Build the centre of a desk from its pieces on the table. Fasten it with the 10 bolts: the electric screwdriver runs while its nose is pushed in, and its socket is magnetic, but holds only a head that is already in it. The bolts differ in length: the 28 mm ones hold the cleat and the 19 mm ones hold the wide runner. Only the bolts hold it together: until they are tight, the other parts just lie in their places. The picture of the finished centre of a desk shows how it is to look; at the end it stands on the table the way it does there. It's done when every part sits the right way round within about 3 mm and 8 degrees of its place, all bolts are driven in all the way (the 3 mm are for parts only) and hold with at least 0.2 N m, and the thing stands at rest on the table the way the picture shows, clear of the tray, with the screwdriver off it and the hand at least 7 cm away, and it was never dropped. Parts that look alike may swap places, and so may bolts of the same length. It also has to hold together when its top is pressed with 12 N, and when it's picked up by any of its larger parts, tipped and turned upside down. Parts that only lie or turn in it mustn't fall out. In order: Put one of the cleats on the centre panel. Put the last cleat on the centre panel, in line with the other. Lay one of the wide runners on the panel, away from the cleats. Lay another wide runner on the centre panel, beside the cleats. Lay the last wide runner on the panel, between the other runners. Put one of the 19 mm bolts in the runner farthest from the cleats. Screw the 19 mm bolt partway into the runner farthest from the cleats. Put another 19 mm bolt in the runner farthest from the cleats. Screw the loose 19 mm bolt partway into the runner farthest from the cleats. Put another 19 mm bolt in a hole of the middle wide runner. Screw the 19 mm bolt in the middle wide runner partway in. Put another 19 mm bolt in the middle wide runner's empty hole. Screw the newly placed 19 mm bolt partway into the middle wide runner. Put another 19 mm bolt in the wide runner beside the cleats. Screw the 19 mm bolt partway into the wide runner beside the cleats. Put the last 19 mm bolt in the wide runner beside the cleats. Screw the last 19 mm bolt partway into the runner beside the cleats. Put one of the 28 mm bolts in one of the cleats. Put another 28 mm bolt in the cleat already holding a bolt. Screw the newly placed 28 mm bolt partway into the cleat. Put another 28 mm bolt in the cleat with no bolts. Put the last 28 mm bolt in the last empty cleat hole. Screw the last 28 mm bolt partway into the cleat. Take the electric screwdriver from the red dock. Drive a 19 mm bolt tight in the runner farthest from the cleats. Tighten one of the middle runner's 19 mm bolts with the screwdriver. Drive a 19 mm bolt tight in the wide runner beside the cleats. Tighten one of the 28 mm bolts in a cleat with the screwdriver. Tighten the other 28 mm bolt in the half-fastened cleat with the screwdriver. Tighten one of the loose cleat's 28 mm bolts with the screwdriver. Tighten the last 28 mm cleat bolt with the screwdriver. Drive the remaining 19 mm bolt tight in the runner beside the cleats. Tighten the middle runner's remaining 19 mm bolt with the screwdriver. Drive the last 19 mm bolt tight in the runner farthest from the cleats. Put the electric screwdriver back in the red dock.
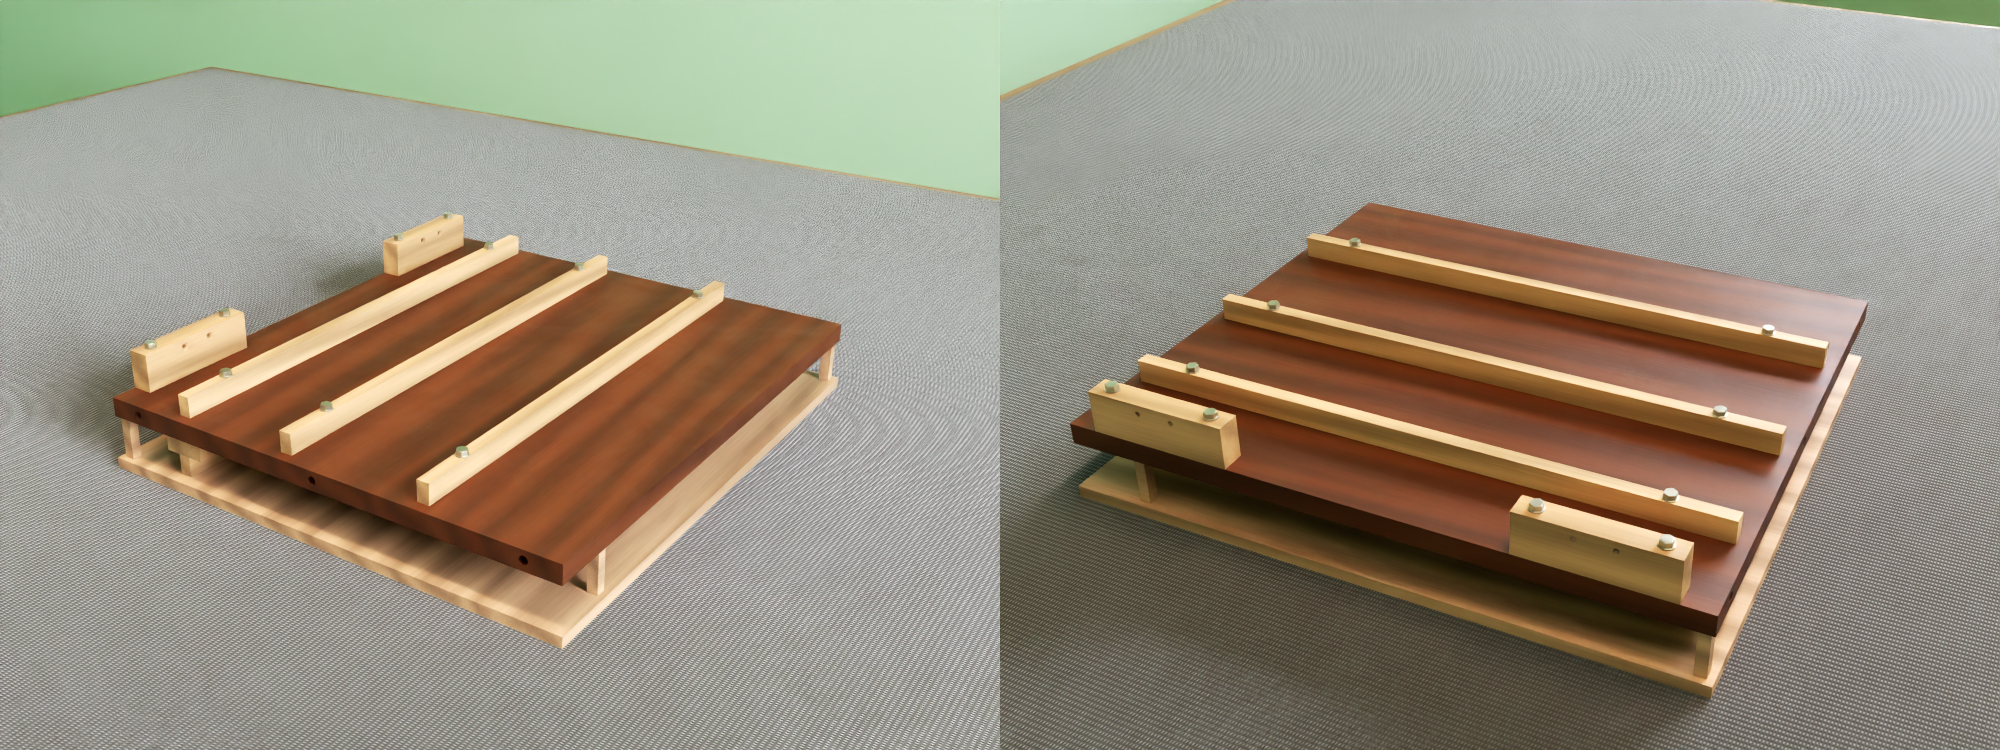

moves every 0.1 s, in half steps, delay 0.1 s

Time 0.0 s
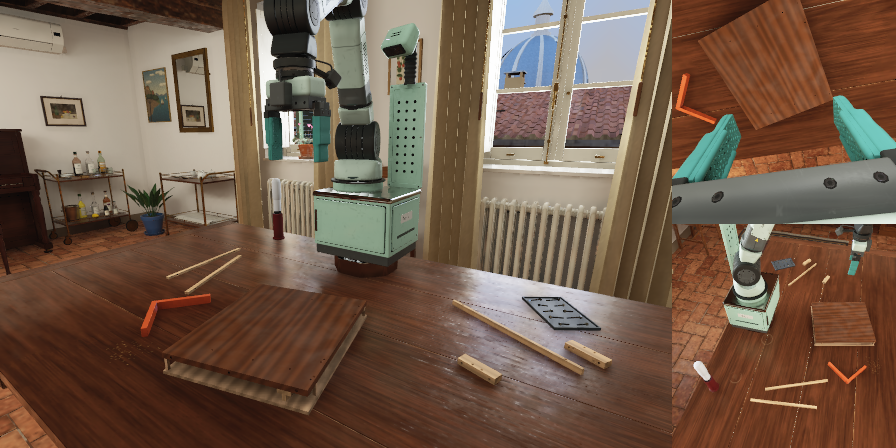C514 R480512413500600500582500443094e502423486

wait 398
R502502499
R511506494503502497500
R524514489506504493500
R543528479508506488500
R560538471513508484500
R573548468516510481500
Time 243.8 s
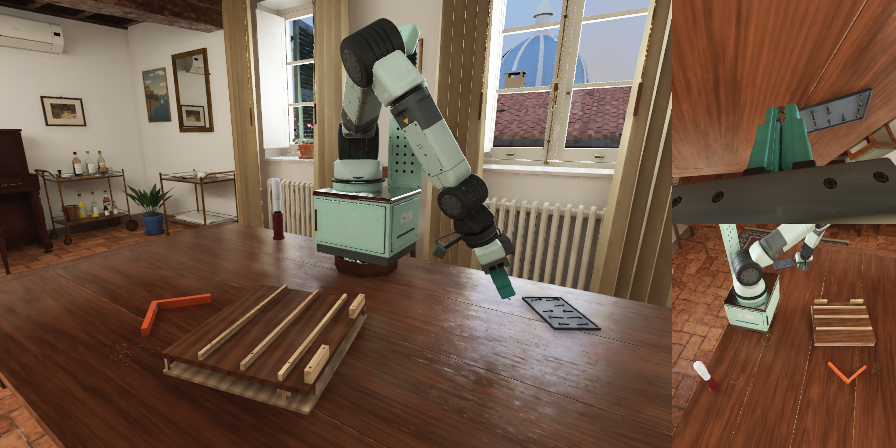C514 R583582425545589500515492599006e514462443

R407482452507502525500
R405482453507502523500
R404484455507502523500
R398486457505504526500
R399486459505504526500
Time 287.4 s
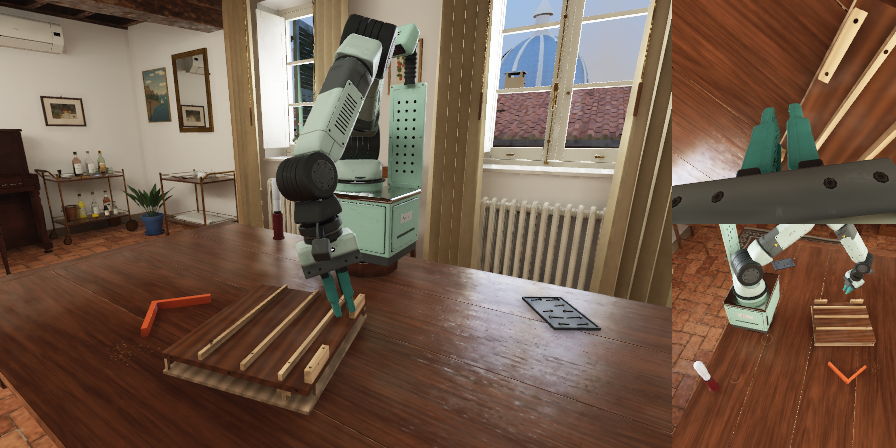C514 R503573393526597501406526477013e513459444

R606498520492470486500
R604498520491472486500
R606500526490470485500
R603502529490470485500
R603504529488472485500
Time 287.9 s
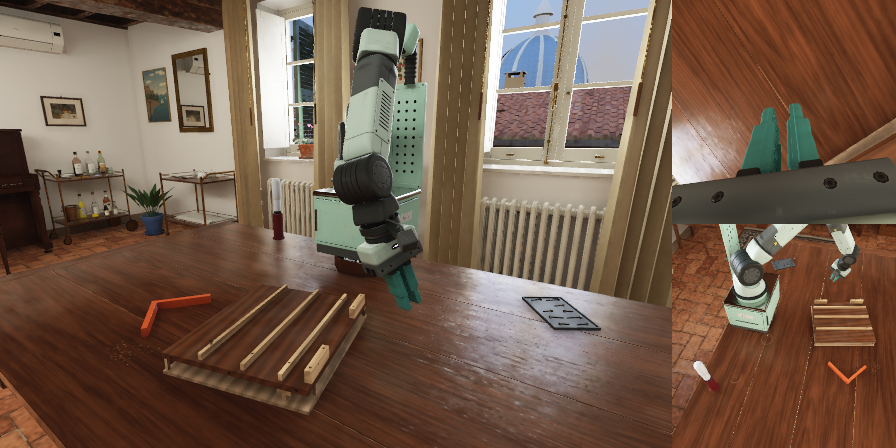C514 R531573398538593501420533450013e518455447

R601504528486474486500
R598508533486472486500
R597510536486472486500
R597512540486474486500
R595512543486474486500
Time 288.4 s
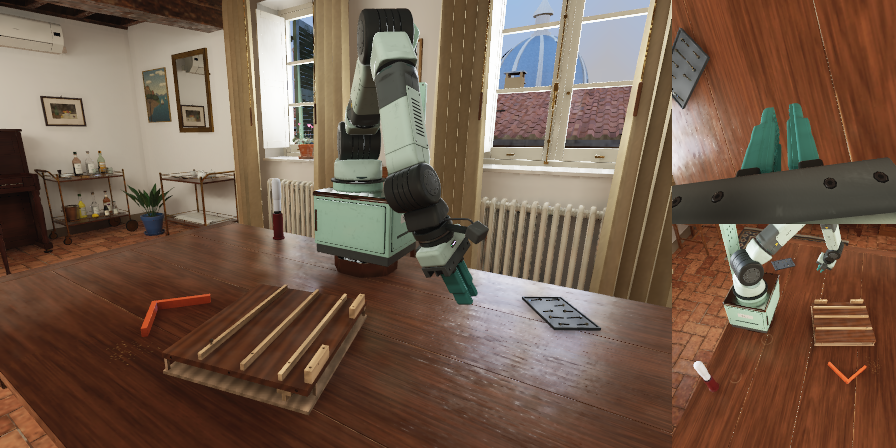C514 R560575407549587502442534426013e521455448

R598514544485472484500
R594514544484474485500
R597516547482474486500
R593518548482476486500
R593520552482474486500
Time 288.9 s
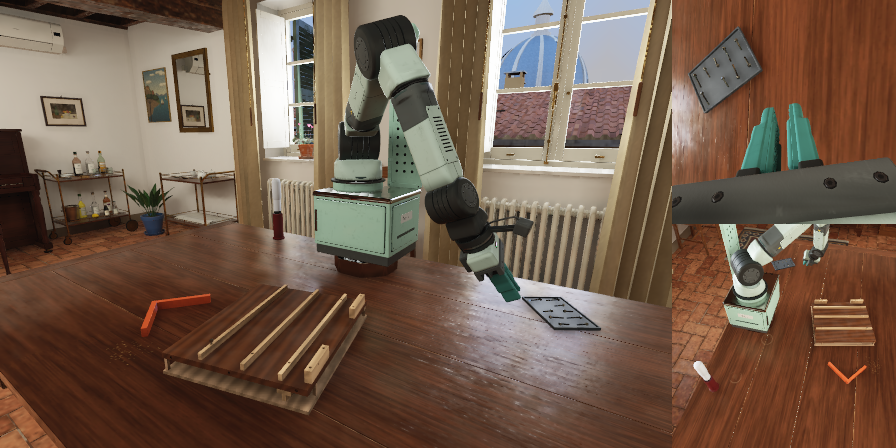C514 R586579418559580503467528410013e520461444

R588520552482476486500
R592522555481476484500
R586520553479476484500
R584522552479478484500
R575524544482482486500
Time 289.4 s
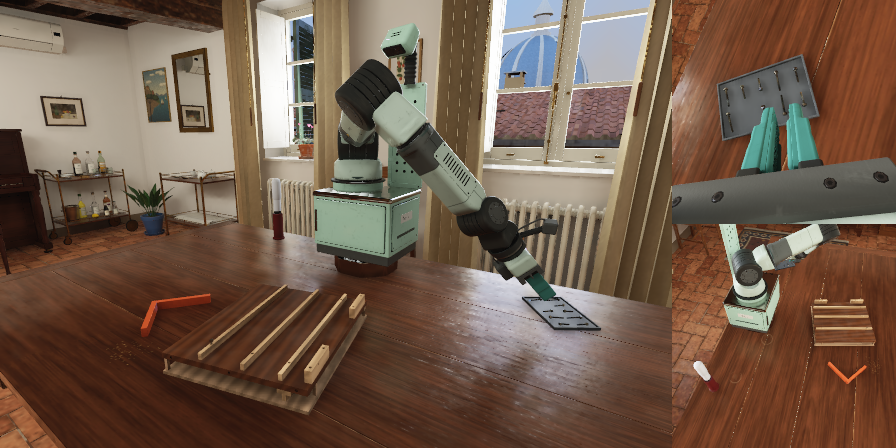C514 R611585433569572504493513401013e512487434

R563532536485486489500
R551538528490490491500
R532534511494496496500
R517528504497498499500
R509518501
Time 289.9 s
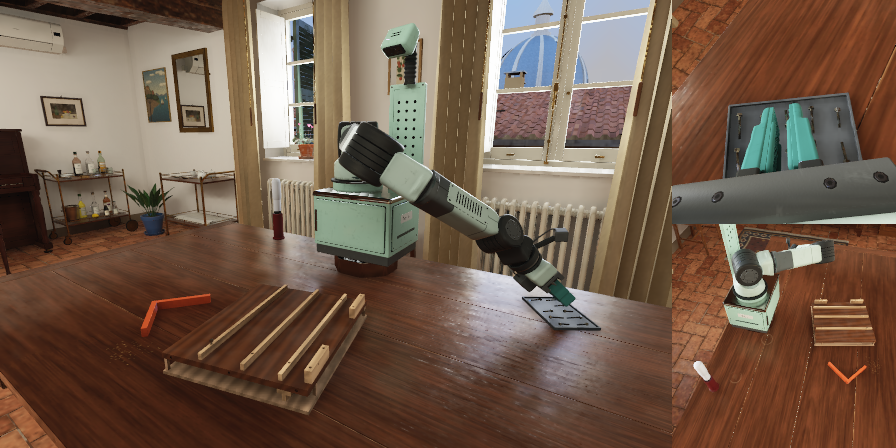C514 R627593441574567504505501400013e514511432

R504510500
hold
hold
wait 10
R500502500
R500504500
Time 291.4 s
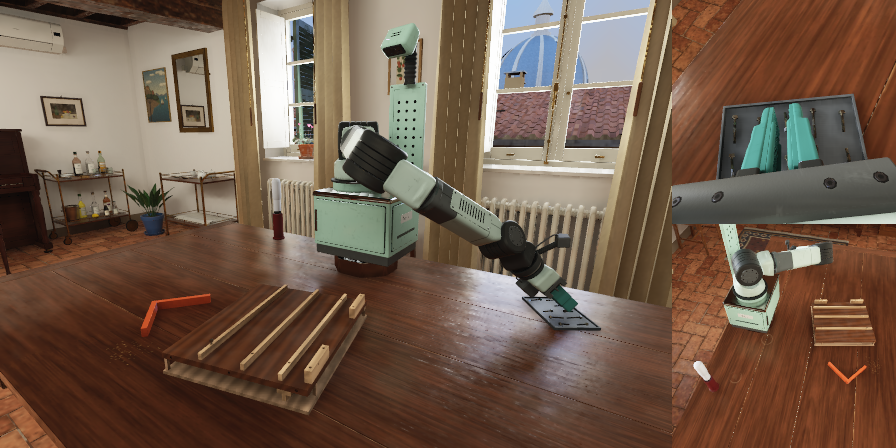C514 R628596441574567504505501400013e515514432

R500504500
R500504500
R500504500
R500504500
R500504500
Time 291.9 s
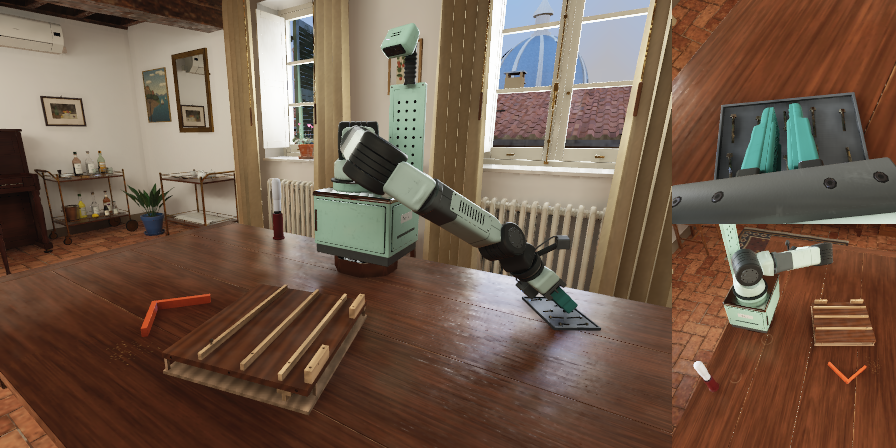C514 R628597441574567504505501400013e515514432

R500506500
hold
R502504499
R502504499
R501506502
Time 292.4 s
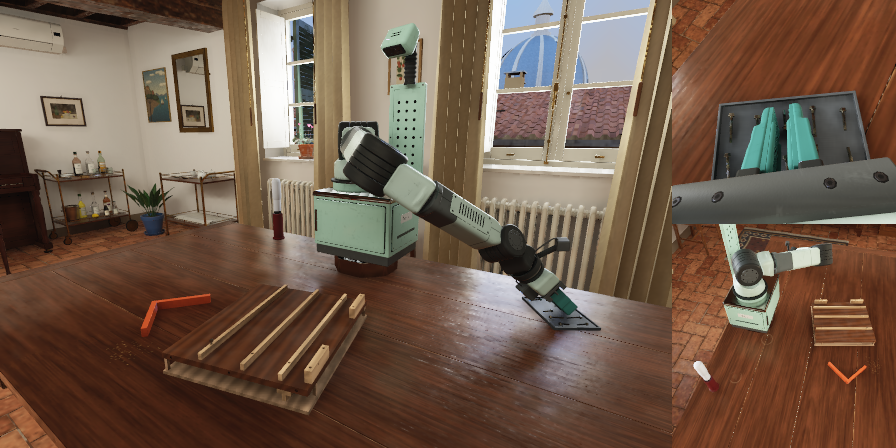C514 R628598441574567504505501400013e516515432

hold
hold
R499504498
hold
hold
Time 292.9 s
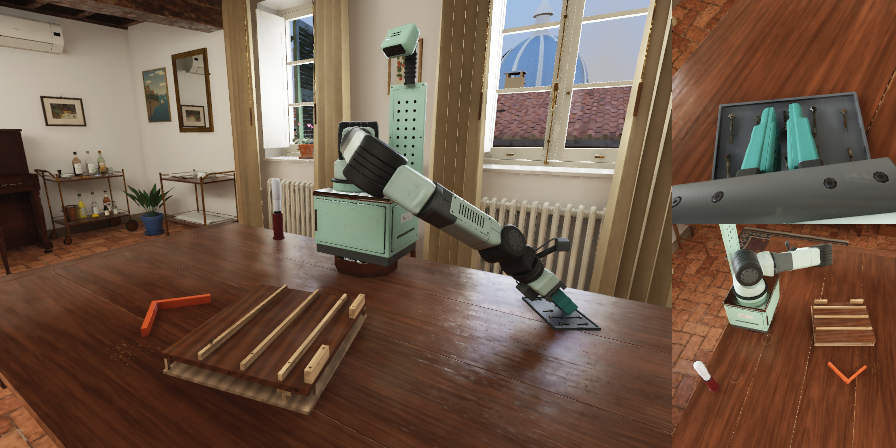C514 R629598441575566504505500400013e516516432

R498504501
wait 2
Re511486500
R500504500
R500504500500500500497
hold
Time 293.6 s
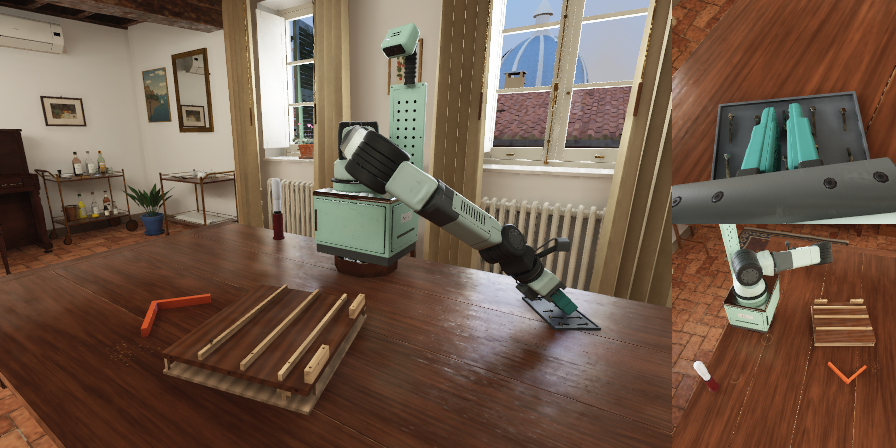C514 R628598441575566504505500400013e517514432

hold
R501504502501500502500
R501504502501500502497
hold
hold
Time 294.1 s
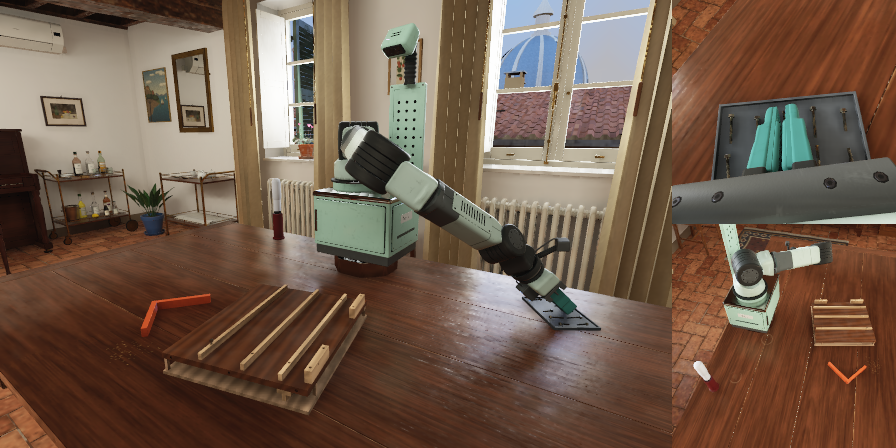C514 R629598441575566504505501400006e517514432

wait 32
R500500500
R498496501
R493484498501500502500
R483470494501500504500
R461462487504500509500
R438462478506502515500
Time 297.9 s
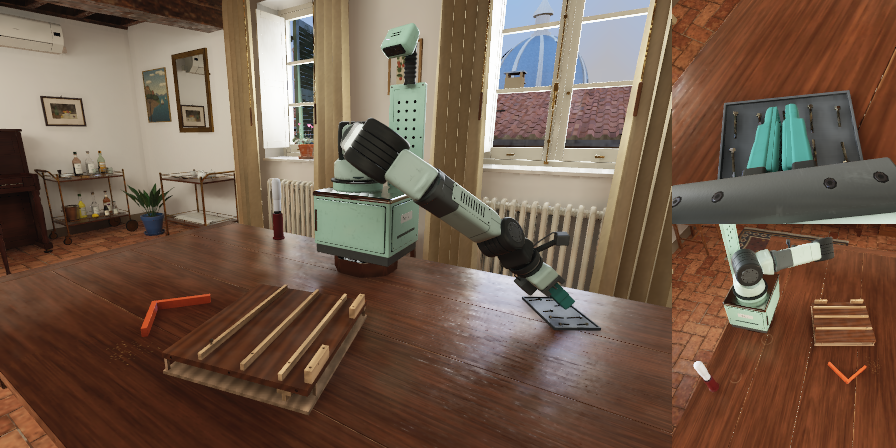C514 R626594440573568505505502400006e516509432

R418466476508502521500
R405472476509502524500
R399472472507502525500
R397472471508502527500
R396474475508504527500
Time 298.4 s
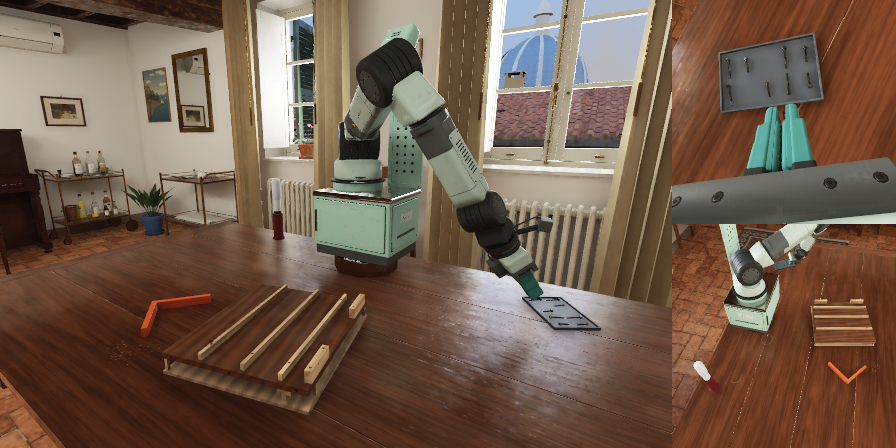C514 R601585434558581508501509400006e522473438

R395474478508504527500
R390478482508504527500
R392480485506504528500
R391482488506504528500
R390482493506504528500
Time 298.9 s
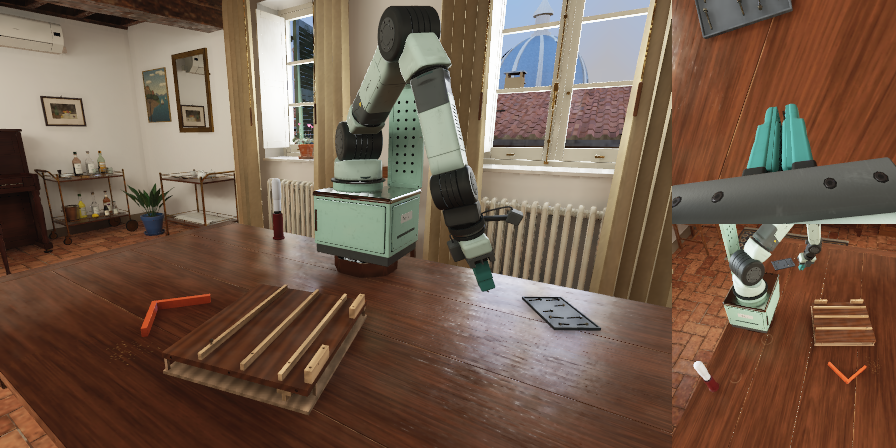C514 R573579429538592512494516401006e533452452

R389484495507504529500
R388486498505504530500
R389488501504504528500
R386490505504504528500
R390492508505504530500
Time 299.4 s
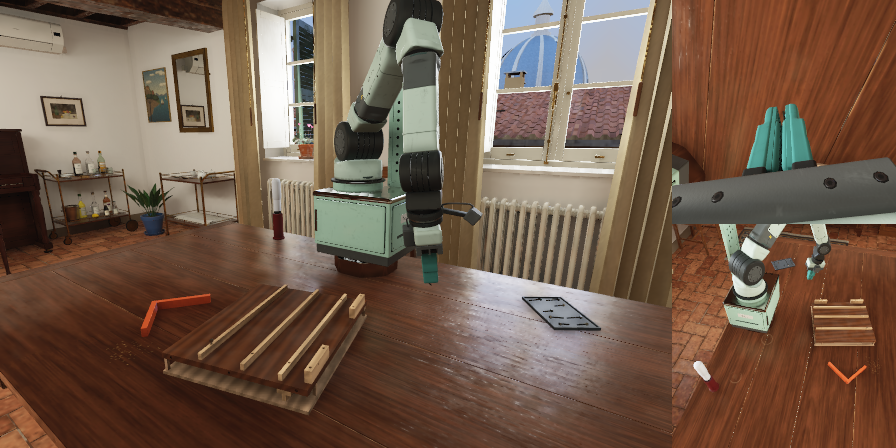C514 R542574429514598516485518403006e536446458

R388494510503504531500
R385496514503506531500
R384498516503506531500
R384502521501504532500
R388504521501504532500
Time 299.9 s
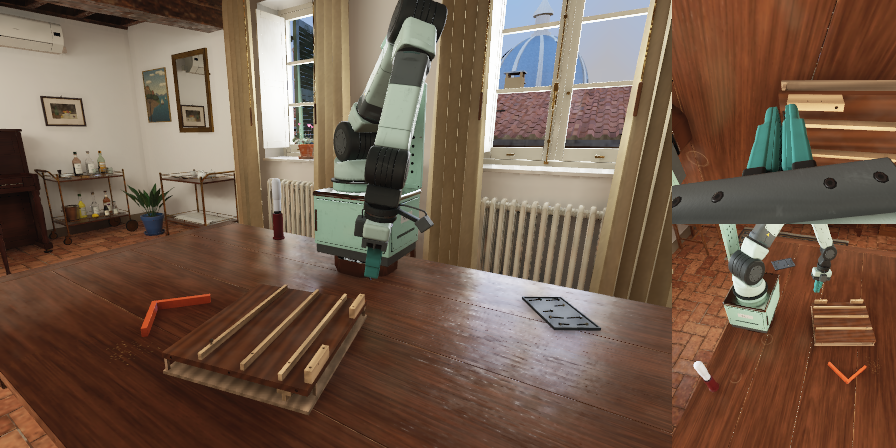C514 R512573433488597519475516404006e538446459

R389504523501504532500
R386504526499504532500
R389506529499504532500
R391508533498506535500
R403512531499504532500
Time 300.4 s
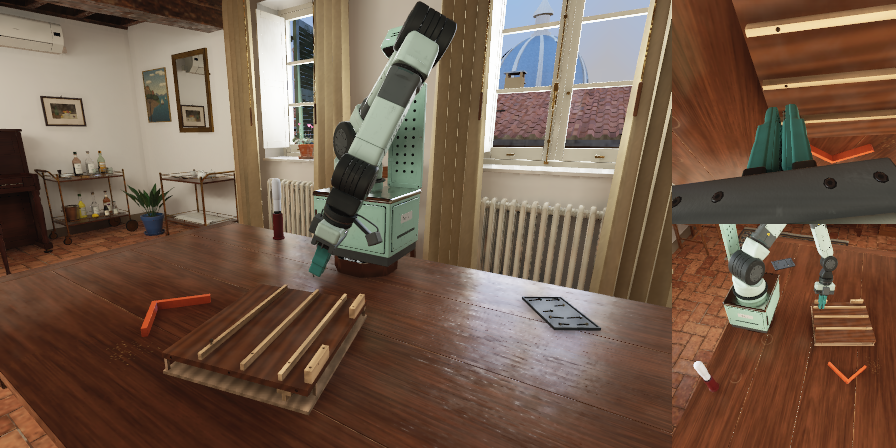C514 R482574440462590521467508406006e542453455

R417518529500502528500
R442526522499502520500
R464532513498502511500
R483530506
R494524502499500503500
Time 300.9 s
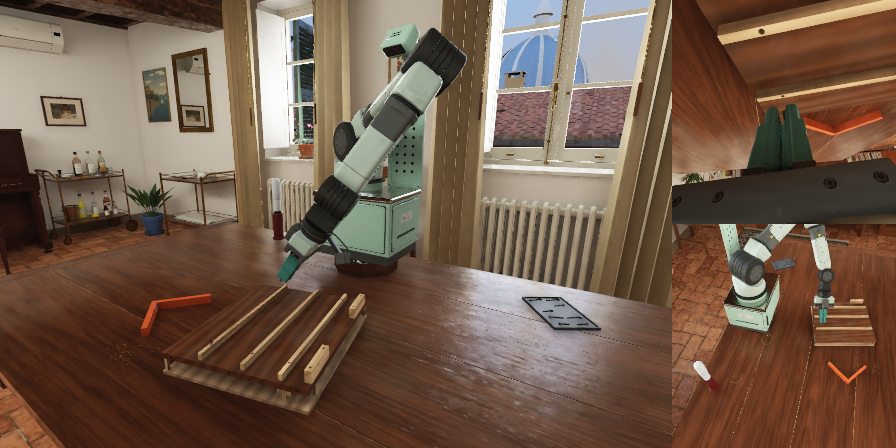C514 R465581446447582521464501407006e545467447

R500518500
R502510499
R500506500
R500504500
hold
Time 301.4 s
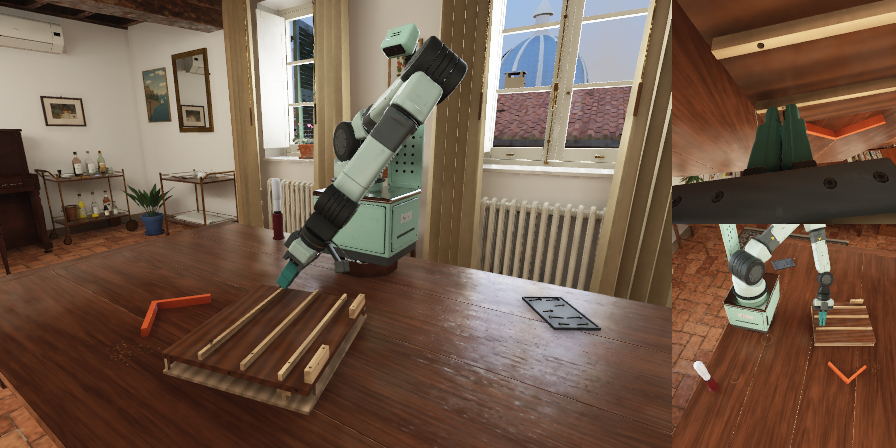C514 R465584446446582521464500407006e545471445

hold
hold
hold
hold
hold
R500502500
hold
R500500500
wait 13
R498500501
hold
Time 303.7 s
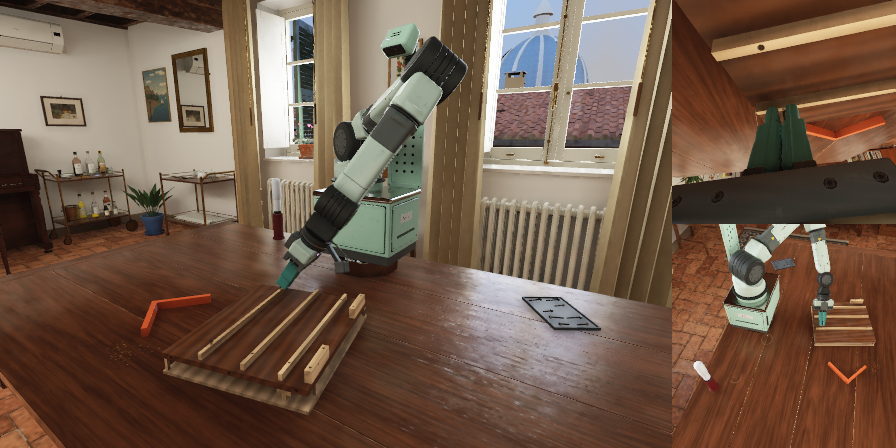C514 R465584446446582521464500407006e545471445

hold
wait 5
R500502500
R500504500
R500504500
R500504500
